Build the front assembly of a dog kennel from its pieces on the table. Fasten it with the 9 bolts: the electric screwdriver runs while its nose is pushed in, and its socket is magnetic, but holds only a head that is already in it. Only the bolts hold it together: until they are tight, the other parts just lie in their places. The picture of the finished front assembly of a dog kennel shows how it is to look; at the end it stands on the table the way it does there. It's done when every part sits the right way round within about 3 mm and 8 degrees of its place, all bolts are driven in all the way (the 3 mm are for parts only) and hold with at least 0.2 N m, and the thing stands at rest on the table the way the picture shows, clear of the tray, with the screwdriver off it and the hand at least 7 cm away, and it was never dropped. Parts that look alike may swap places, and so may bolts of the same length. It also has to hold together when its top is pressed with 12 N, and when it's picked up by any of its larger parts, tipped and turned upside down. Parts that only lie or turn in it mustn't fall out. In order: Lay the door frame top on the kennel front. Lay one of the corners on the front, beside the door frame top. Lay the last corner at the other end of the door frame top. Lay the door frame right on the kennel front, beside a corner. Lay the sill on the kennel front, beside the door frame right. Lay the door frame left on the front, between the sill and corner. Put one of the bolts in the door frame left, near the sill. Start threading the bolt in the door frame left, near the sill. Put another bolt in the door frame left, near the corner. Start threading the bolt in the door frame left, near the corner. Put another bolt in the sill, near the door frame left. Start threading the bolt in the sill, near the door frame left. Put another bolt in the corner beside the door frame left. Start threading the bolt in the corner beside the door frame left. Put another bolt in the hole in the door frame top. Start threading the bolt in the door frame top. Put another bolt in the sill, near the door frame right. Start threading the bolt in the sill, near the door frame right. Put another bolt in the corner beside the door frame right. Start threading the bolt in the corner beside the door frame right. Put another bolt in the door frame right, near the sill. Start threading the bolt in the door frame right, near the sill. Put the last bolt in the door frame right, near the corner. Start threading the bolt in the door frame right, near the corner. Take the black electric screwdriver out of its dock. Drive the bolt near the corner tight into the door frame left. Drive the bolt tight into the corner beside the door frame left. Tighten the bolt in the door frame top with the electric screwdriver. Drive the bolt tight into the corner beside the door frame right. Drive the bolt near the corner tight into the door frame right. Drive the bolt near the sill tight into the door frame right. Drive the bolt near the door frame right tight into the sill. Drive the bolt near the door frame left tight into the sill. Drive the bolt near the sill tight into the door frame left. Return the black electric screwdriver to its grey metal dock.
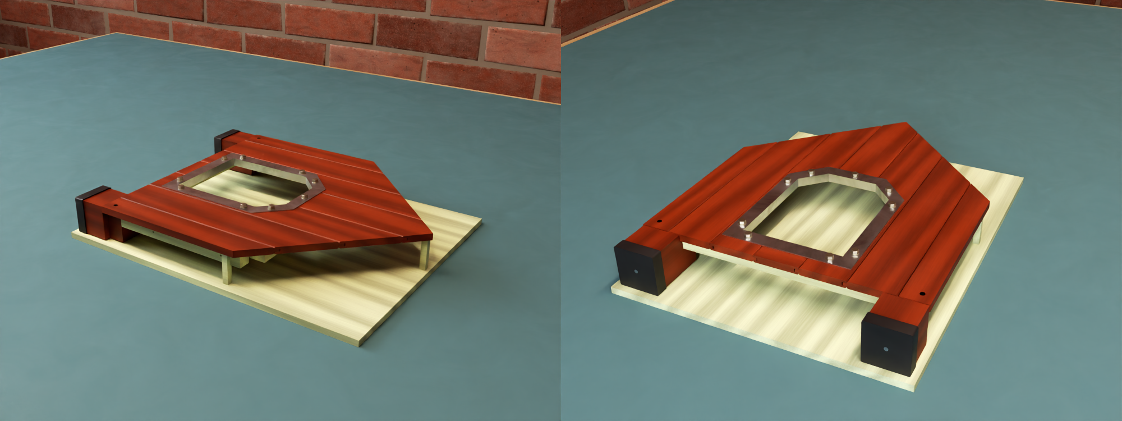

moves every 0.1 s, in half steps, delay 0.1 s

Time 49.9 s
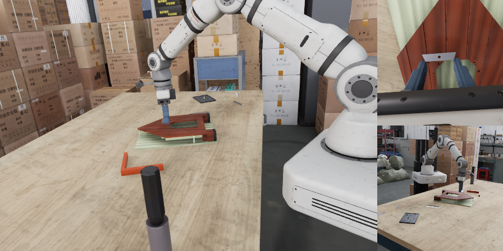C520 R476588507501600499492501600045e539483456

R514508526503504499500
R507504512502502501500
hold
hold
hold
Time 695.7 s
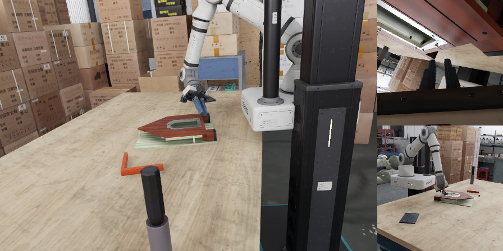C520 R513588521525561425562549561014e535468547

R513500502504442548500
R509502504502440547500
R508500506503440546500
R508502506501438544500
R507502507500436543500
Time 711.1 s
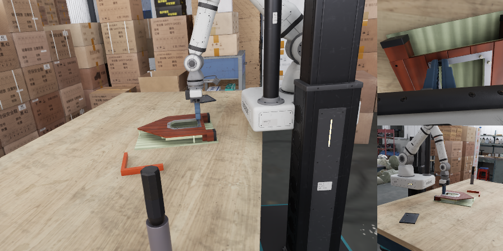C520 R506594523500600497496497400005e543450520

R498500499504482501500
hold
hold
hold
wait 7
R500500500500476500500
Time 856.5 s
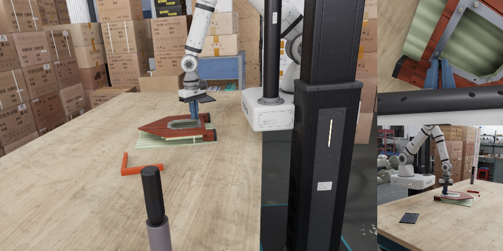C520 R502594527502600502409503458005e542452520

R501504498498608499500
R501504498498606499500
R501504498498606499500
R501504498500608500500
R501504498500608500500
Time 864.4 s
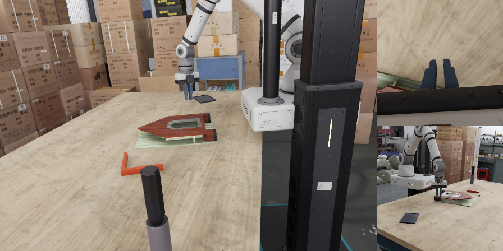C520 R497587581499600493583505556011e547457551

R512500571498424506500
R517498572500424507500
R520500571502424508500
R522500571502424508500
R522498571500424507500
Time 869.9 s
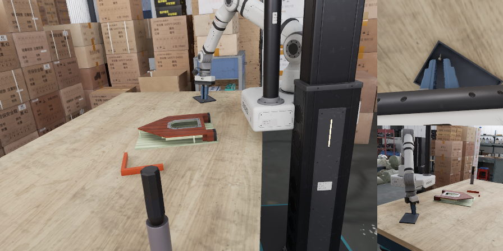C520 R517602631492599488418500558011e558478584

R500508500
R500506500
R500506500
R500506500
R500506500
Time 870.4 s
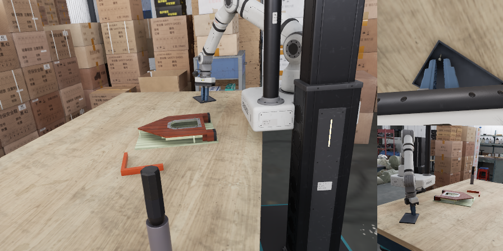C520 R517604632492599488418500557011e558479584

R500506500
R500500500
hold
hold
hold
hold
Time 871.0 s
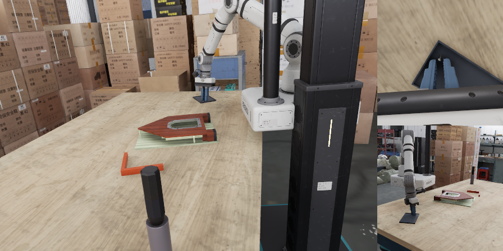C520 R517604632492599489418500557011e558480584

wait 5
R501500498500500500497
R501500498500500500507
R501500498500500500497
hold
hold
hold
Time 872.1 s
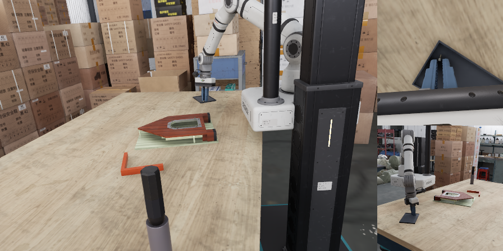C520 R517604631492599489418500557006e558479584

hold
hold
R500500500500500500507
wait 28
R500496500
R500492500
R502490501
R502492504
R504498505500502500500
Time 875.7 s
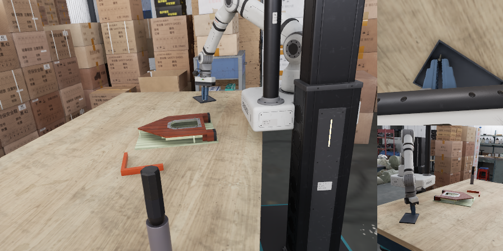C520 R517603632492599489418500557006e558479584

R504502505
R503506502
R500506500
R500506500
R500502500
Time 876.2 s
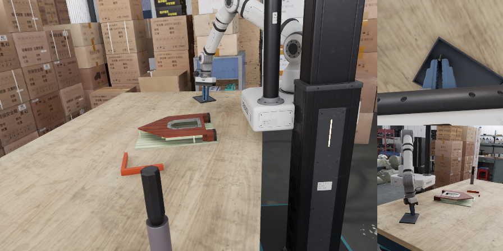C520 R518604632492599489419500558006e559479585

hold
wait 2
R500500500500500500515
R500500500500500500505
hold
hold
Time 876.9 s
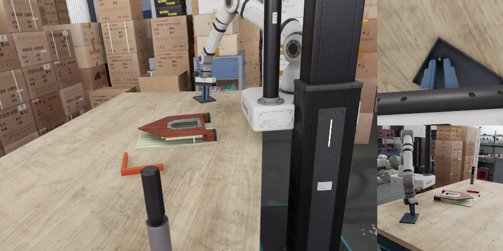C520 R518604633492599489419500558011e559479585

hold
R500496500
R500492500
R500488500
R500486500
R500486500
R500490500
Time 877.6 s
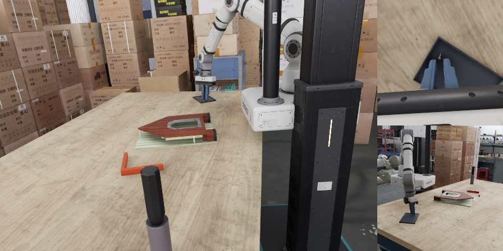C520 R518602633492599489419500558011e559478584

hold
hold
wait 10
R500498500
R501494498500504500500
R501492498500510500500
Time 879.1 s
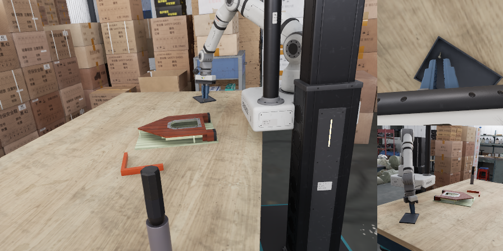C520 R518601633492599489419500558011e559477584

R501494498500516500500
R501496498500526500500
R501500498500536500500
R502504497500538500500
R501506498500534500500
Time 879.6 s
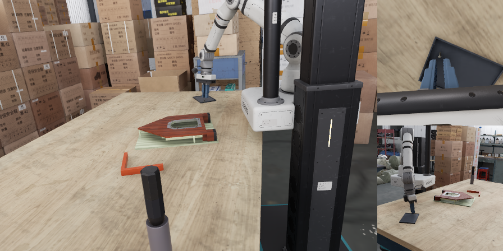C520 R518600632490599491434500575011e560475583

R501506498500524500500
hold
hold
R500500500500500500500
hold
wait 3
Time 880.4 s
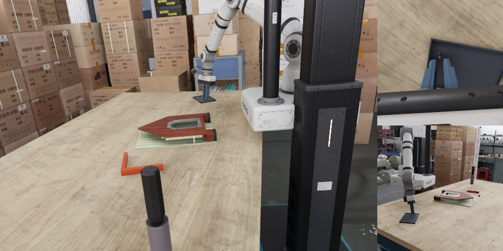C520 R518601632489599492445501584011e560475583

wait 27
R500504500
R500510500
R500512500
R500510500
R500506500
R501506498
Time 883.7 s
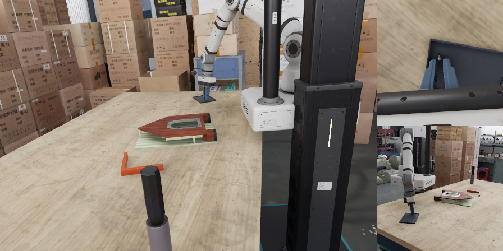C520 R518603632489599492445501584011e560477584

R501506498
R501506498
R500506500
R500500500
hold
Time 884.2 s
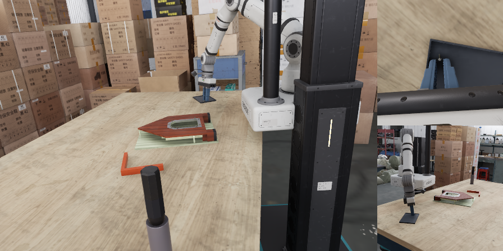C520 R518604632489599492445500584011e560477584

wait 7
R498500499
R498500499500500500497
hold
R498500499
R498500499500500500497
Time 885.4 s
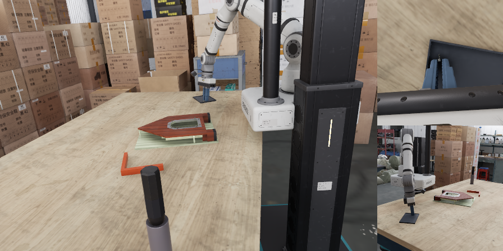C520 R518604632489599492445500584007e559477584

hold
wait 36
R500496500
R500488500
R500472500
R500454500
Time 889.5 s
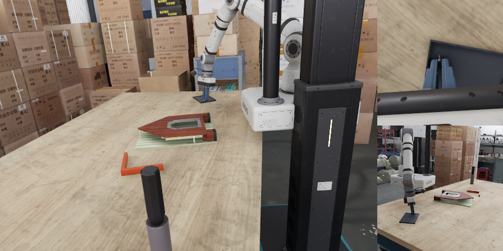C520 R518603632489599492445500584006e560477584

R498440496497502501500
R495434487494508498500
R487438469488518497500
R477450445480530494500
R467468424472542491500
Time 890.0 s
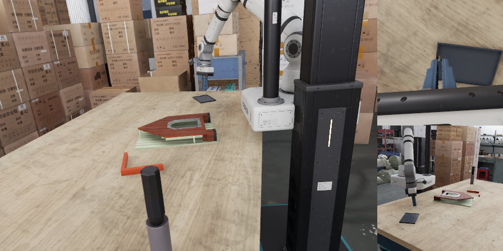C520 R516587627489599487453507588006e562468578

R459484407467550485500
R455492395461556479500
R454496389459558475500
R456496386461556471500
R460496384462556467500
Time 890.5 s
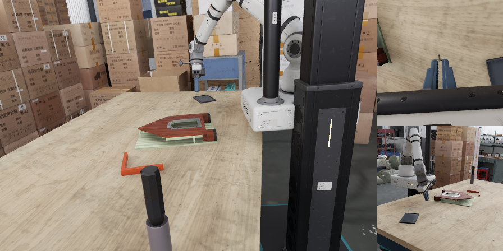C520 R505584601493592460503540592006e555467572

R463496383463554463500
R467498384461552457500
R469500385462550453500
R469500385463548451500
R472496387465544448500
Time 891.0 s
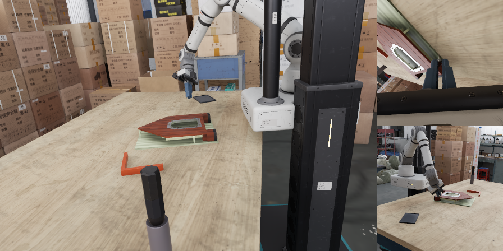C520 R496583571500575434560553560006e545471567

R476496389466540443500
R478500396470536441500
R481506403471532439500
R485512415475528444500
R488518432479522452500
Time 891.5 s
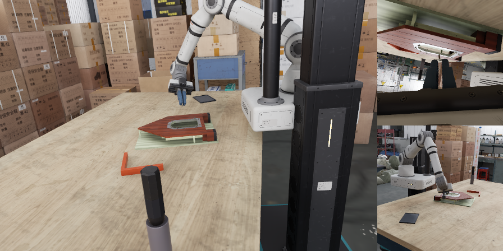C520 R490583543508551414595522522006e534479561

R494522452485514466500
R497524472490508479500
R500518486495504489500
hold
hold
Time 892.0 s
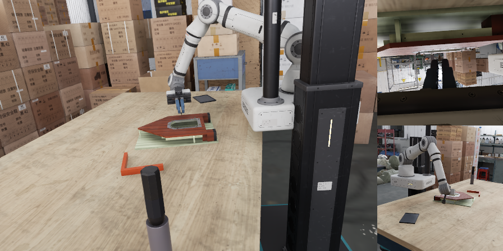C520 R489588534511540409599500512006e528488559

R500500500
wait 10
R498500496
R492502487
R487502477
R482502469
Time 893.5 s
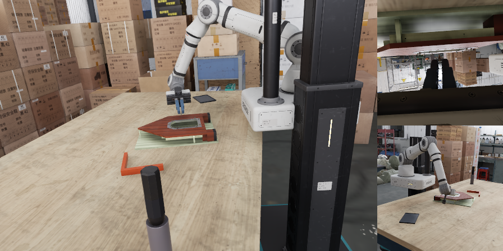C520 R488588533511540409599501512006e528489558

R482504469
R487508472
R492508480
R496506488
hold
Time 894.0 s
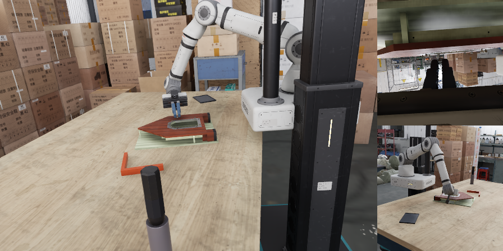C520 R484590526511540409599500512006e525490554

hold
R500500500
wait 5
R502502501
hold
R502504501
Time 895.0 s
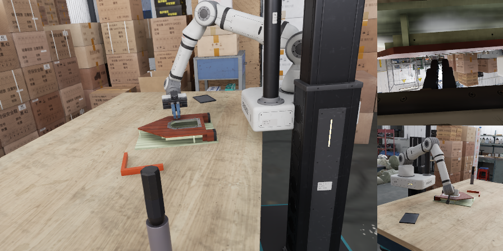C520 R484591525511540409599501512006e524490554

R500504500
R499504502
hold
hold
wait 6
R501504498
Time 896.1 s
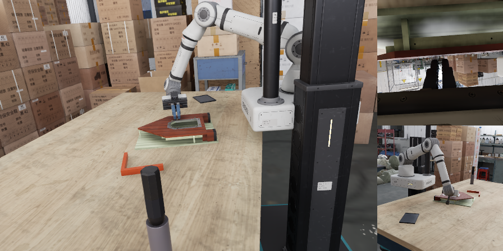C520 R484591525511540409599501512006e524491554

R501506498
hold
hold
hold
hold
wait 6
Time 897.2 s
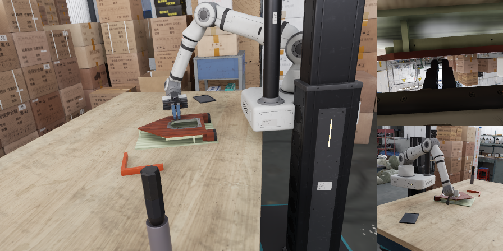C520 R484592525511540409599501512006e524491554

hold
hold
R499502497
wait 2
R500502500
hold
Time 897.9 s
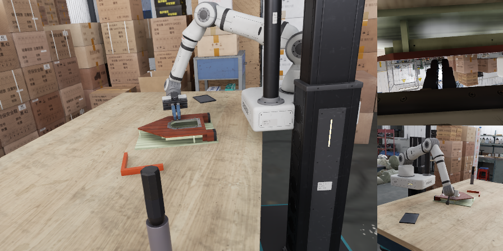C520 R484592525511540409599501512006e524491554

hold
hold
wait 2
R500502500500500500505
hold
hold
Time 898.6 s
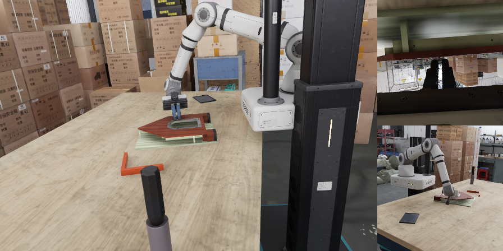C520 R484592525511540409599501512006e524492554

hold
hold
hold
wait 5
R500498500
R500494500
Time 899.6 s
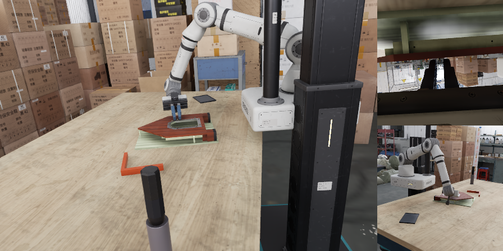C520 R484592525511540409599501512011e524492554

R501488498502496504503
R505484496505488518500
R509484494507478529500
R514488493510468543500
R516492494510458553500
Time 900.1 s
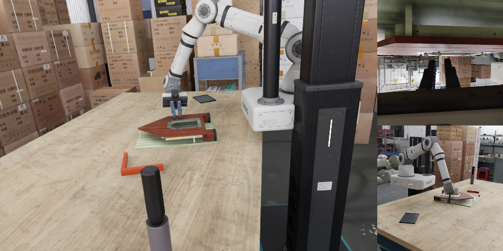C520 R485589524513544411597511520014e525487552

R518494495511452556500
R517496497511450556500
R515498496509448554500
R514500497507444553500
R512500501506442552500
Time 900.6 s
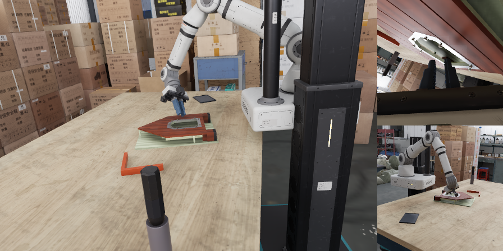C520 R489588523522561424564550559014e527477545

R509500504505442549500
R508502506505442547500
R507502504503440546500
R507502504501438544500
R506502506501436542500
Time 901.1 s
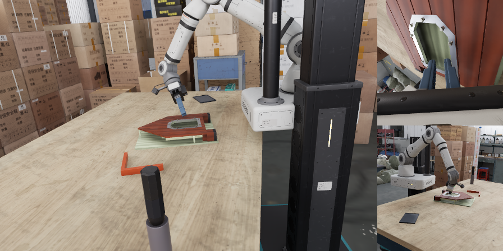C520 R492589524527576441499562579014e530470539

R503502507502434540500
R501500506503434538500
R499500504501434537500
R497500505501432534500
R497500508500432532500
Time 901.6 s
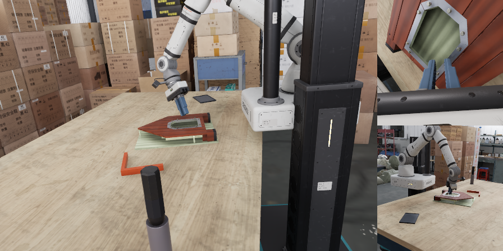C520 R492589525527588461429546554014e532464532

R496500507500430532500
R493500507501430530500
R491502506503430528500
R491502503501430527500
R489502502502428526500
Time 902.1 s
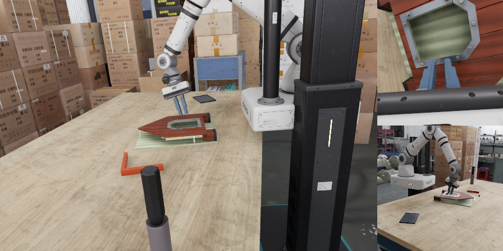C520 R491589527522595476403524504014e534461528

R489502502503428524500
R487502501504428522500
R487502498505426521500
R485502497504426519500
R483500496505428518500
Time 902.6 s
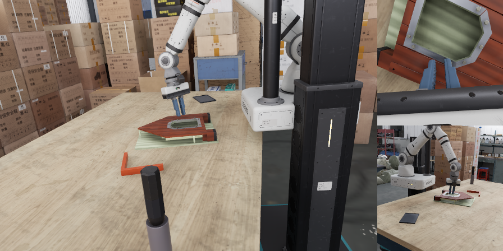C520 R488590527512599491419505442014e536458523

R486502495506430516500
R487504494507438514500
R489506495505450511500
R492508497503468507500
R496510499502484504500
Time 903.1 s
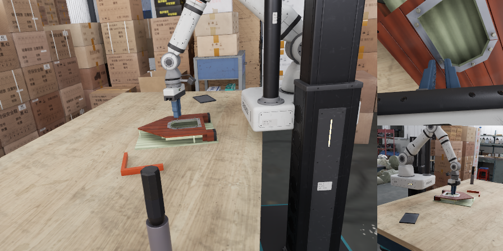C520 R484591526501600500468500405014e536457520

R498508499
hold
hold
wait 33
R502502501
R502506501
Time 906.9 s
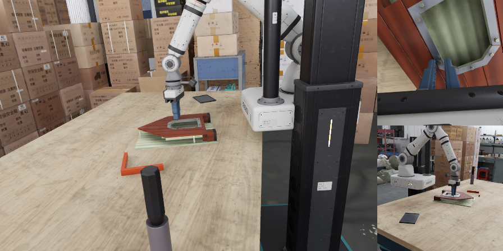C520 R484592525500600501472501404014e536457519

R502506501498502499500
R500506500
hold
hold
hold
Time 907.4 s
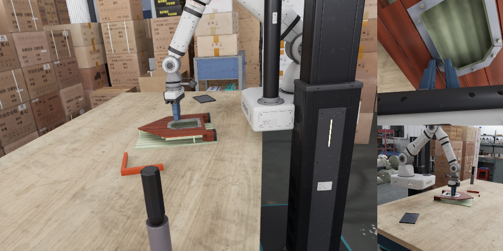C520 R484594526500600500471500404014e535458520

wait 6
R500500500500500500486
hold
hold
hold
hold
hold
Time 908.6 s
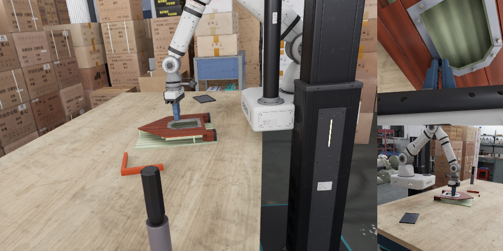C520 R484594526500600500471500404005e535458520

hold
hold
hold
hold
hold
hold
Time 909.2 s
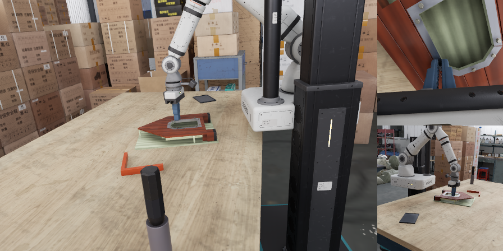C520 R484594526500600500471500404005e535458520

hold
hold
hold
hold
R500500500499500502500
R502502501495512504500
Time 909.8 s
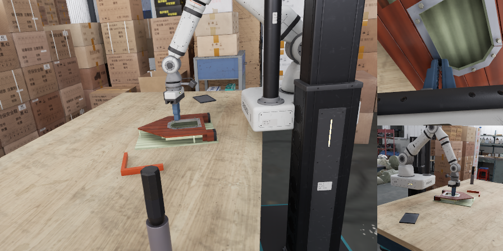C520 R484594526500600500471500404005e535458520

R502502501491530506500
R502504501491560506500
R502504501496588502500
R501504503500604500500
R501504503501608498500
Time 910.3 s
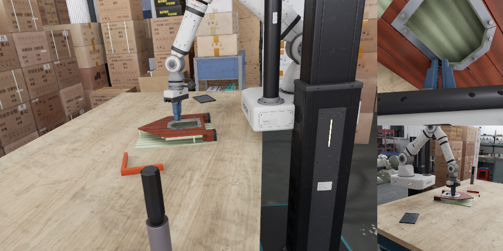C520 R484594526495600496436493424005e536457521

R501504503500608500500
R501504503500608500500
R501504506500608500500
R502504504500608500500
R502504504500608500500
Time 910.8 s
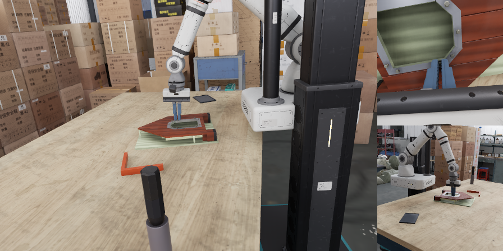C520 R483594526494600502401493511005e537457519

R502506504500608500500
R502506504498610499500
R503506502499610497500
R503506502501608498500
R505504503501608498500
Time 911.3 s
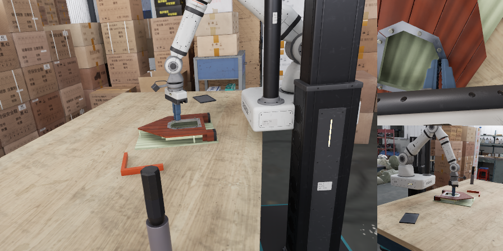C520 R484594526499600506464494593005e535458518

R505504503500608500500
R503504502498608499500
R503504502499608497500
R503504502501610498500
R503504502501610498500
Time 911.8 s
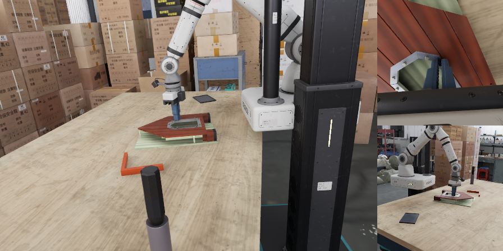C520 R484594526504600504549495587005e534459518

R503504502500608500500
R504504501500608500500
R504504501500608500500
R503504499499608497500
R503504499499608497500
